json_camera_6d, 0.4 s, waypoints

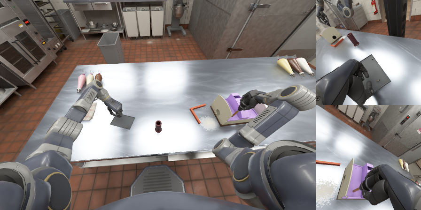R 477 4 580, 1 58 82, 27 -79 56, 27, tips 16 27 124, 24 69 125, 7 69 124, -10 43 56, -22 41 51. L -292 80 743, -9 71 69, -95 -28 16, 3, tips 18 -34 107, 18 -60 108, 6 -44 74, -10 -40 66, -21 -39 59. Base. Camera 675, 0 -59 -80
{"right": {"position": [0.477, 0.004, 0.580], "rotation": [-0.963, -0.214, 0.163, 0.268, -0.787, 0.556], "gripper": 0.027, "thumb": [0.016, 0.027, 0.124], "index": [0.024, 0.069, 0.125], "middle": [0.007, 0.069, 0.124], "ring": [-0.010, 0.043, 0.056], "little": [-0.022, 0.041, 0.051]}, "left": {"position": [-0.292, 0.080, 0.743], "rotation": [-0.311, 0.641, -0.701, -0.946, -0.281, 0.162], "gripper": 0.003, "thumb": [0.018, -0.034, 0.107], "index": [0.018, -0.060, 0.108], "middle": [0.006, -0.044, 0.074], "ring": [-0.010, -0.040, 0.066], "little": [-0.021, -0.039, 0.059]}, "base": [0.000, 0.000, 0.000]}

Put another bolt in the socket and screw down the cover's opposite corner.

{"right": {"position": [0.478, 0.006, 0.584], "rotation": [-0.963, -0.214, 0.163, 0.268, -0.786, 0.557], "gripper": 0.012, "thumb": [0.018, 0.056, 0.112], "index": [0.022, 0.055, 0.121], "middle": [0.006, 0.055, 0.118], "ring": [-0.010, 0.043, 0.056], "little": [-0.021, 0.041, 0.052]}, "left": {"position": [-0.292, 0.080, 0.743], "rotation": [-0.311, 0.642, -0.701, -0.946, -0.281, 0.162], "gripper": 0.003, "thumb": [0.018, -0.034, 0.107], "index": [0.018, -0.060, 0.108], "middle": [0.006, -0.044, 0.074], "ring": [-0.010, -0.040, 0.066], "little": [-0.021, -0.040, 0.060]}, "base": [0.000, 0.000, 0.000]}
